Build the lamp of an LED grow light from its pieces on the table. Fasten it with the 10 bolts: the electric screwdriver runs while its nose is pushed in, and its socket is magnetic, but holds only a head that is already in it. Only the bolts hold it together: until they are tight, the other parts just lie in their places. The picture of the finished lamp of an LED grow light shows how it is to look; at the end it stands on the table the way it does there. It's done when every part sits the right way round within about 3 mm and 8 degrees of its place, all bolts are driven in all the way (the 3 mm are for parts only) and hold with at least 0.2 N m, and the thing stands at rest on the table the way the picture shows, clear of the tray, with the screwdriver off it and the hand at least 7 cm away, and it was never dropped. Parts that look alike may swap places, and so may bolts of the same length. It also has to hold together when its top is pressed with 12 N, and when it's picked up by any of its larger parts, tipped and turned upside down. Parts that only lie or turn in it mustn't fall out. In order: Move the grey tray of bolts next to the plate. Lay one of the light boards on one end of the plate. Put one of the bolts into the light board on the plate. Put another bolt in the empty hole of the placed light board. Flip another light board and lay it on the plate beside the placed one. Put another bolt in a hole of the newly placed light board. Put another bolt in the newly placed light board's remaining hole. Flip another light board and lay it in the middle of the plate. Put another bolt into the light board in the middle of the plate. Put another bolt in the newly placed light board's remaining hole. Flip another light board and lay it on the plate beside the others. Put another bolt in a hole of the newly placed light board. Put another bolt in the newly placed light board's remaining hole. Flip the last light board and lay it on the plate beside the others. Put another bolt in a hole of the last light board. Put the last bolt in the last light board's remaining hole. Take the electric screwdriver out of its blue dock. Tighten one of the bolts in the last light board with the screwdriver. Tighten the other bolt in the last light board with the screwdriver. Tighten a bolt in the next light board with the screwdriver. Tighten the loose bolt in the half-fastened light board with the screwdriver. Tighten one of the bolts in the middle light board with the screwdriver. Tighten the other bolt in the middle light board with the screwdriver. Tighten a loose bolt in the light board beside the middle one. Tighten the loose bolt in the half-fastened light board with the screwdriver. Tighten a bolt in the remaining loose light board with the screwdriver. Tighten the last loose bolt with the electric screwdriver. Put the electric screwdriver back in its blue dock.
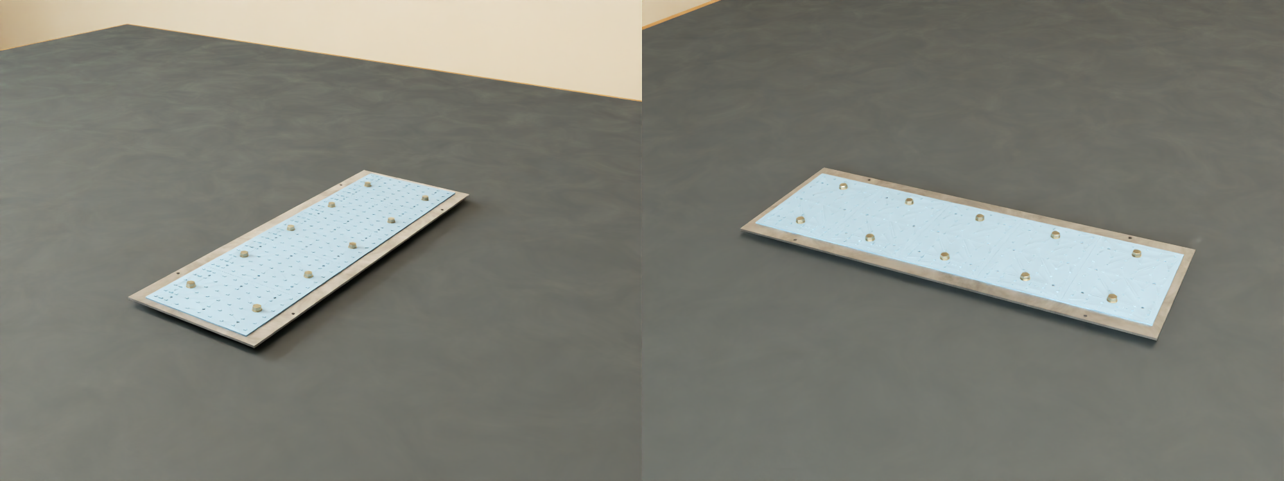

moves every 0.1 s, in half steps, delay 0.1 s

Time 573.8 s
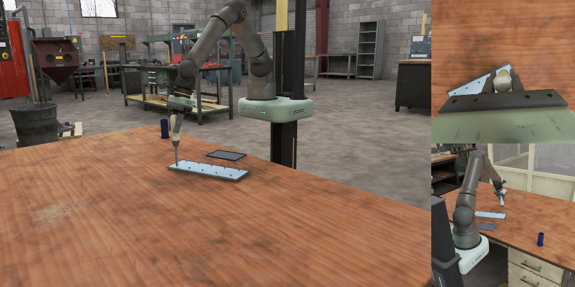C515 R459576576473594480439499579029e522465643

hold
hold
hold
hold
hold
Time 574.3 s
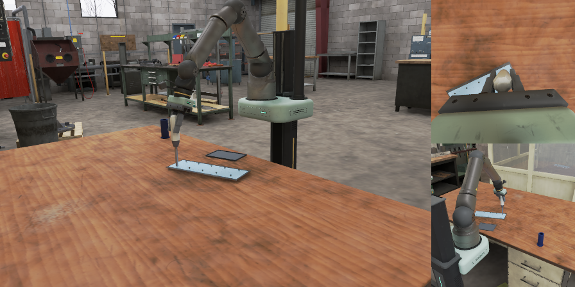C515 R459576576473594480439499579029e522465643

hold
hold
hold
hold
hold
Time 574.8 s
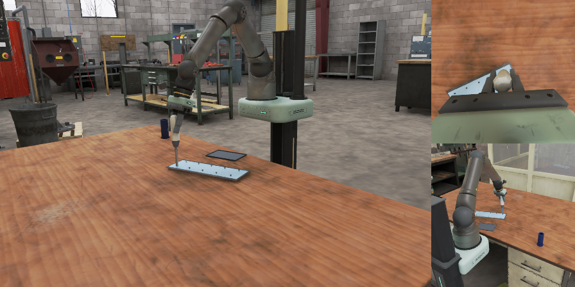C515 R459576576473594480439499579029e522465643

hold
hold
hold
hold
hold
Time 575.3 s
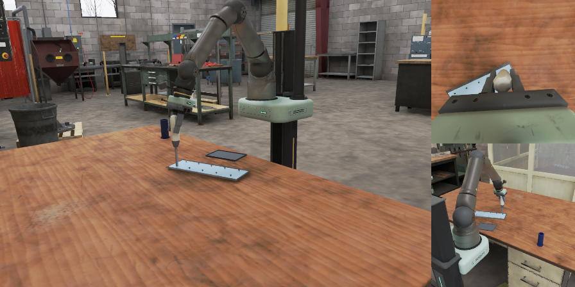C515 R459576576473594480439499579029e522465643

hold
hold
hold
hold
hold
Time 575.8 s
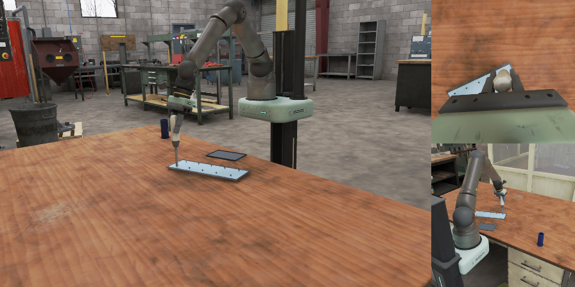C515 R459576576473594480439499579029e522465643

hold
hold
hold
hold
hold
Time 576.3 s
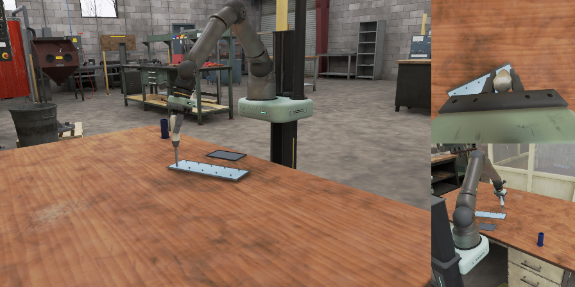C515 R459576576473594480439499579029e522465643

hold
R500506500
R502502501501496498500
R502500501501492498500
R502500501500492500500
R502496501
R502494501501498498500
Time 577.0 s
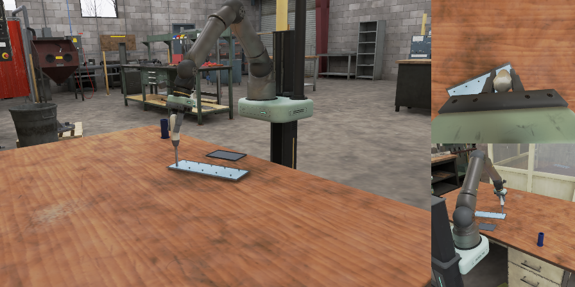C515 R459576576474594479435499576029e521464645

R502488501
R504480500
R503482499
hold
hold
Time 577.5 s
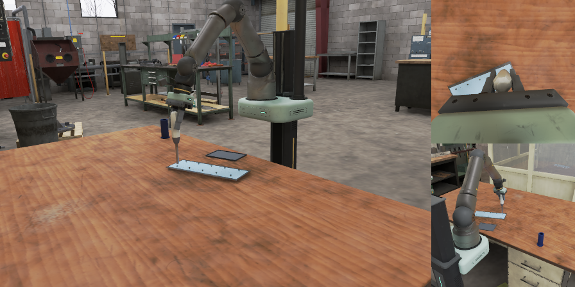C515 R459573576475595479435499576029e521463646

hold
hold
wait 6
R504498500
R511494494500502500500
R521492487500506500500
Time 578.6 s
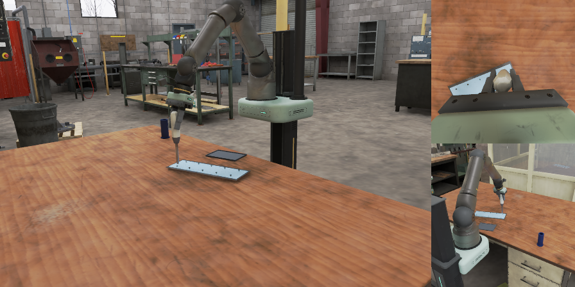C515 R461573576475595479435499576029e522463645

R532494477500506500500
R538498473500506500500
R538504473
R532506477500502500500
R522502483
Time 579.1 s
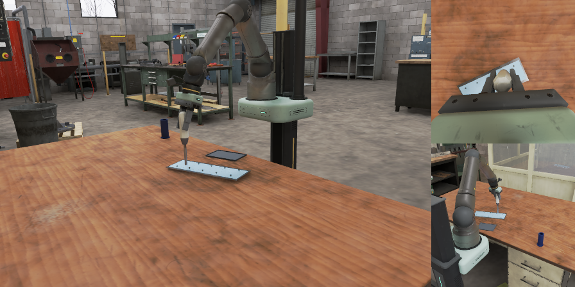C515 R470573569474595481439499579029e528464641

R512498492
hold
hold
R500498500
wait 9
R502502501
R502506501
